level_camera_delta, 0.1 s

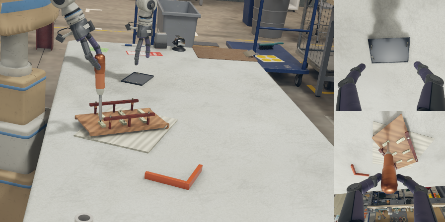R -168 505 1675, 51 86 -3, 12 -3 99, 29, tips 0 -24 145, 0 22 146. L -45 641 2262, 0 100 0, 32 0 95, 114, tips 0 66 146, 0 -65 147. Base. Camera 739, 3 36 93, 100 -9 0

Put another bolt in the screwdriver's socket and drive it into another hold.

R500500500500500500485t500523491i500466484 L500500500t500499500i500500500 B500500500
